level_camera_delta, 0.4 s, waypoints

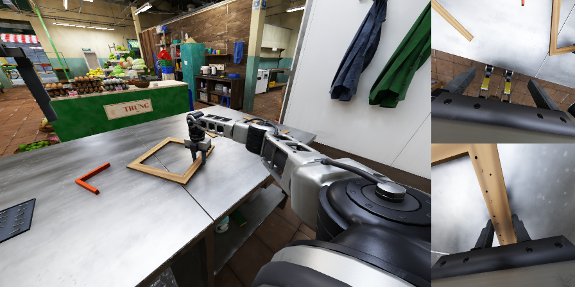R -78 420 563, 1 100 0, 93 -1 -36, 37. L -298 71 176, 0 100 0, 71 0 71, 110. Base. Head -45 30. Camera 1197, 0 50 87, 100 0 0

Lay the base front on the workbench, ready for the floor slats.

R512467491501505502490 L500500500
